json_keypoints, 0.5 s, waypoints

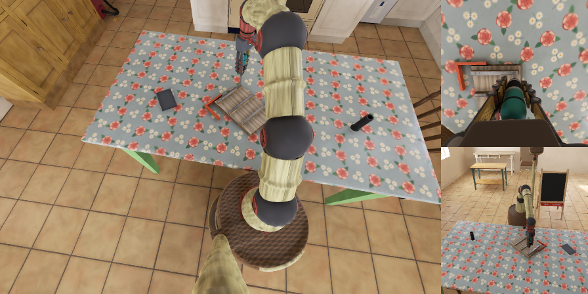R 740 -189 933, -1 0 -100, 43 -90 -1, 34. Base. Camera 37 170 1623, 38 -13 -92, -31 -95 0
{"arm": {"points": [740.5, -189.2, 1053.0, 728.2, -164.5, 933.1, 751.1, -213.1, 932.8]}, "base": [0.0, 0.0, 0.000]}

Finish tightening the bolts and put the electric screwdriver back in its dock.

{"arm": {"points": [739.3, -189.2, 1052.1, 734.8, -179.8, 932.1, 743.5, -198.1, 932.1]}, "base": [0.0, -0.1, 0.000]}
